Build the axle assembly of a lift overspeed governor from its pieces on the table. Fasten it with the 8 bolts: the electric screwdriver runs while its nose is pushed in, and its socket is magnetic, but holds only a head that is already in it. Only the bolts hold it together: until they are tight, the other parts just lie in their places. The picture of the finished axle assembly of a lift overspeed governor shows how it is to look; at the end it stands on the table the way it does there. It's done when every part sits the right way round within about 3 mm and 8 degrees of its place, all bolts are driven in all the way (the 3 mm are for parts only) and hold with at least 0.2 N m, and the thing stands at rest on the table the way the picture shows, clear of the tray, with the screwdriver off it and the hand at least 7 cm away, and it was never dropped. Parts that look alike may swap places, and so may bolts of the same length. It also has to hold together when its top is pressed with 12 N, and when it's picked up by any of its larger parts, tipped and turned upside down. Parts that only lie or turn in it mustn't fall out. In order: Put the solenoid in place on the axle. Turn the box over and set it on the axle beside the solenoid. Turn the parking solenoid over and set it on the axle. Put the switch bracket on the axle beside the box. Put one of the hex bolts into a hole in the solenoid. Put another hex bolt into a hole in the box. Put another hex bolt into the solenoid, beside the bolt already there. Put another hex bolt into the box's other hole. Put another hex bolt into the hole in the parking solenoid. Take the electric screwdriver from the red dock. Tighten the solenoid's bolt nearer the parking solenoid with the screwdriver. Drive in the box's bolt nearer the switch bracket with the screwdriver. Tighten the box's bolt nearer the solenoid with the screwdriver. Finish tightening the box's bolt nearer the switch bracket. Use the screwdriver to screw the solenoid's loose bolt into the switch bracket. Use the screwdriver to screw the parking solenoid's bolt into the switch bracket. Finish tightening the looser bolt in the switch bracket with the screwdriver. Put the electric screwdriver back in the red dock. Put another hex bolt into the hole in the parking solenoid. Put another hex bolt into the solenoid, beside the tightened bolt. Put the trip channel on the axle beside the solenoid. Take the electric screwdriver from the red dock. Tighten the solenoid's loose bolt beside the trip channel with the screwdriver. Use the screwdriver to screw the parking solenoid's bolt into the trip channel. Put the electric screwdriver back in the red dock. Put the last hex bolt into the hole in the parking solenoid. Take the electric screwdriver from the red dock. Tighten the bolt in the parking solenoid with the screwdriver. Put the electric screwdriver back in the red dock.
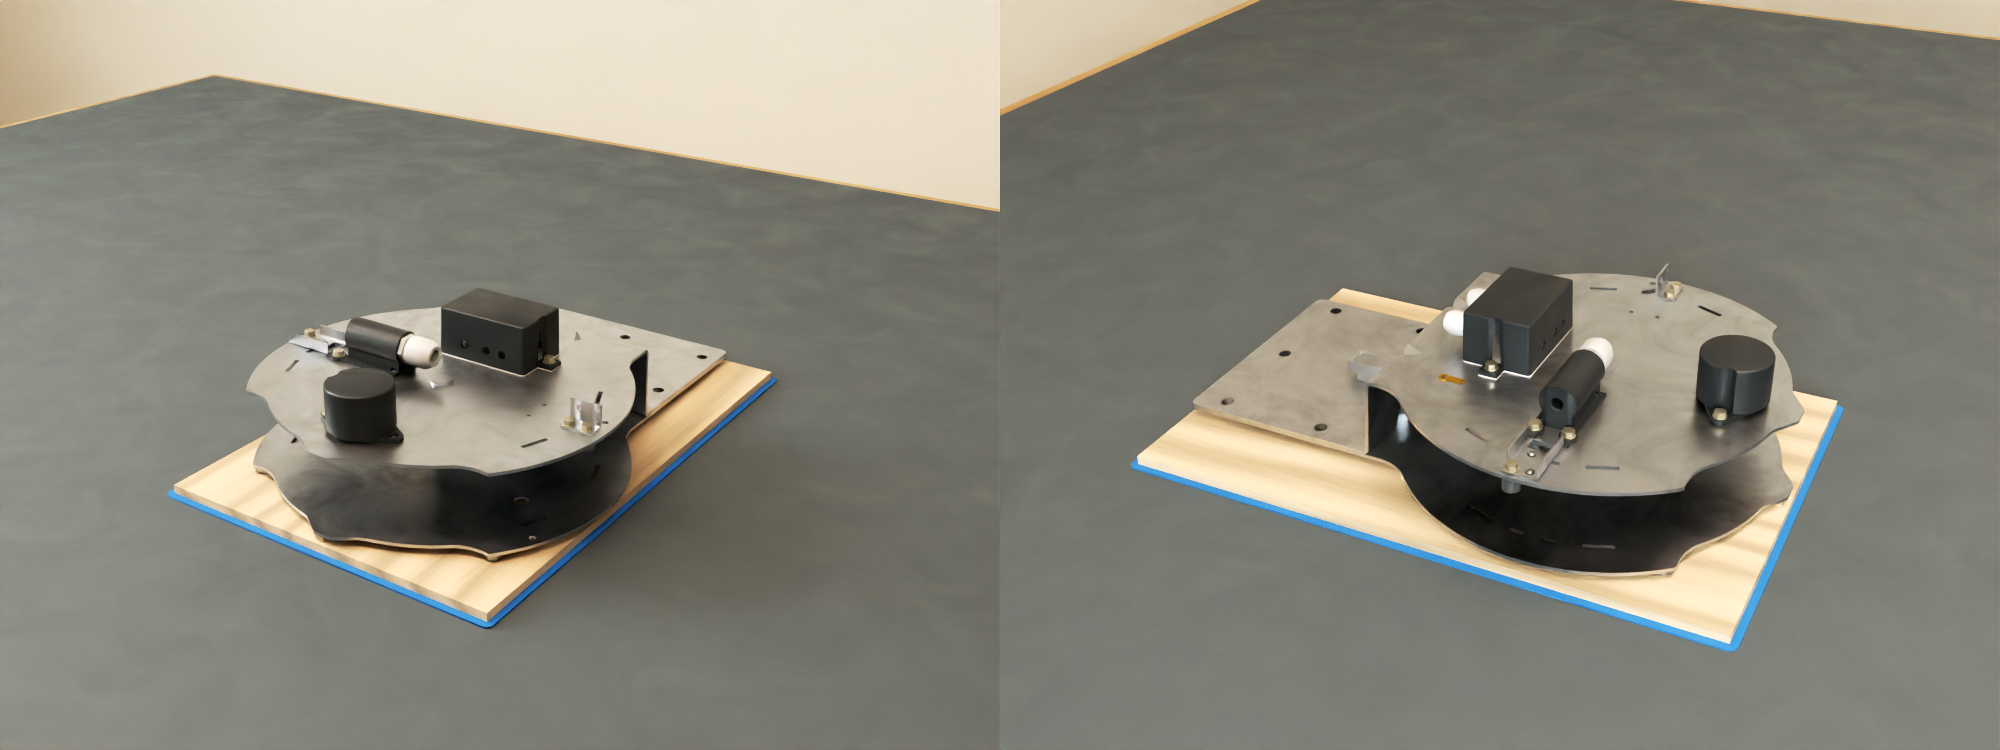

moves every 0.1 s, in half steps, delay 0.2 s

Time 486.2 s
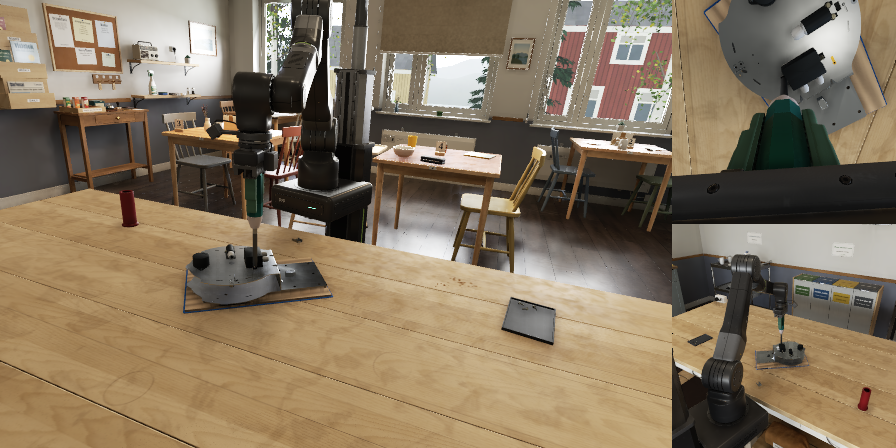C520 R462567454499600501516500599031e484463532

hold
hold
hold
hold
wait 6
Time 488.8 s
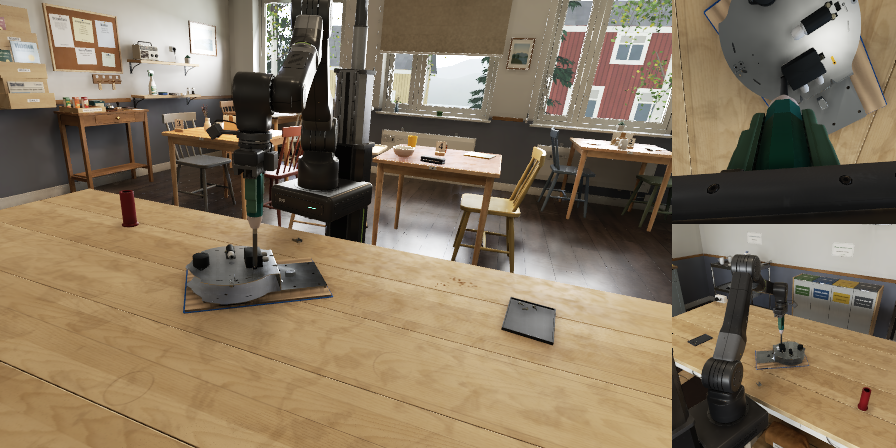C520 R462567454499600501516500599031e484463532

hold
hold
hold
hold
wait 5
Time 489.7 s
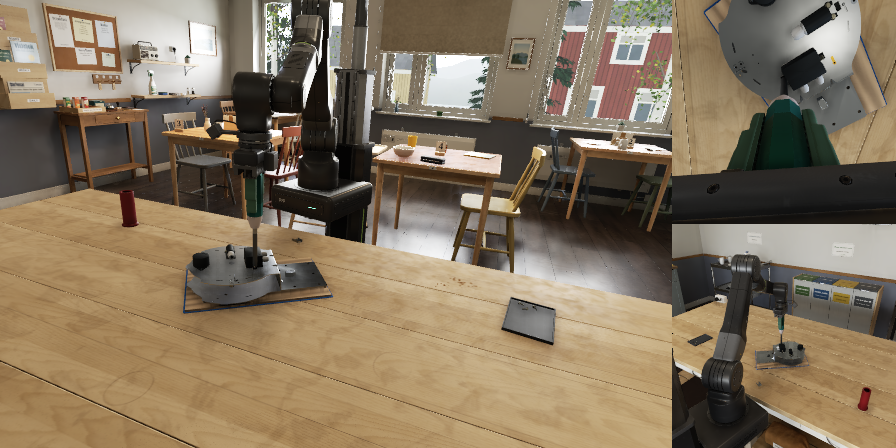C520 R462567454499600501516500599031e484463532

hold
hold
hold
hold
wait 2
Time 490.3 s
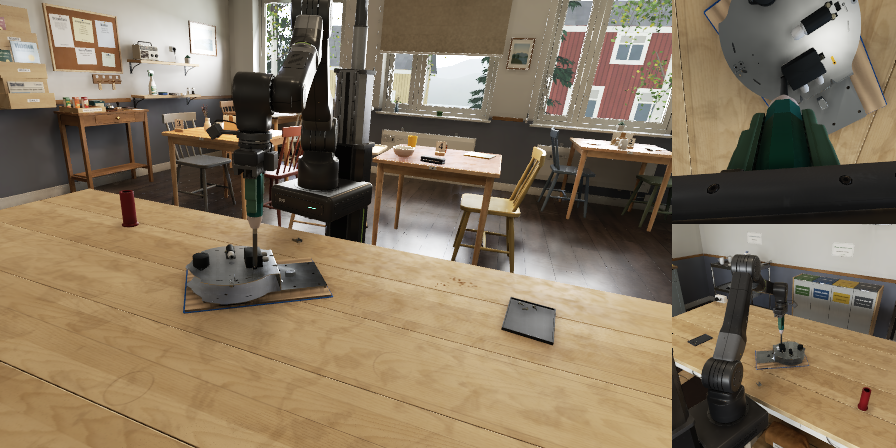C520 R462567454499600501516500599031e484463532

hold
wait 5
R499504503
hold
R499506503
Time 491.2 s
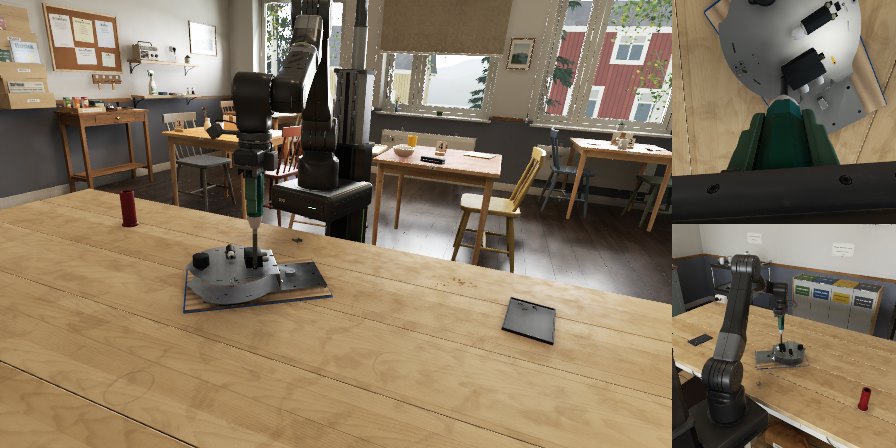C520 R462567454499600501516499599031e484463532

R499508503
R499508503
R499508503
hold
